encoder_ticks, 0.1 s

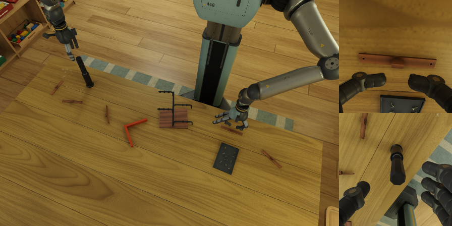R joints 123 79 -134 68 -81 10 -137, 421 -683 276, 0 0 -100, -82 -58 0, 69, tips 0 -44 145, 23 43 147, 0 43 147, -23 43 147. L joints 76 43 -125 111 -44 -32 57, 409 215 37, 16 -2 -99, 5 100 -1, 25, tips 0 24 128, 23 -98 133, 0 -19 129, -23 -98 133. Torso joints 840. Base. Camera 1101 117 1143, -50 -19 -85, -36 93 0
3444,2943,522,2823,1125,2162,484,69,0,-44,145,23,43,147,0,43,147,-23,43,147,2918,2542,628,3311,1547,1687,2691,25,0,24,128,23,-98,133,0,-19,129,-23,-98,133,840,0,0,2048

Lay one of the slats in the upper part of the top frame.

3445,2944,522,2824,1124,2162,484,70,0,-44,145,23,43,147,0,43,147,-23,43,147,2894,2535,624,3282,1583,1683,2657,27,0,24,129,23,-102,129,0,-23,131,-23,-102,129,840,0,0,2048
